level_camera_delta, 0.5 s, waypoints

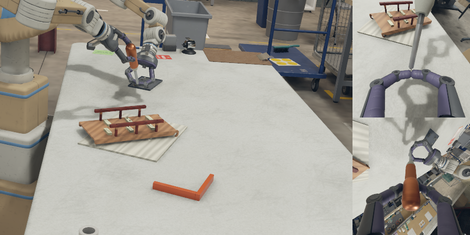R -105 518 1912, 59 55 59, -19 -62 76, 29, tips 0 -24 145, 0 22 146. L -82 671 2028, -20 65 -74, -98 -19 9, 0, tips 0 7 128, 0 -7 129. Base. Camera 739, 3 36 93, 100 -9 0

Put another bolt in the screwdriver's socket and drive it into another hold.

R500499500500500500485t500524490i500467485 L502501499495516483500t500495497i500511491 B500500500
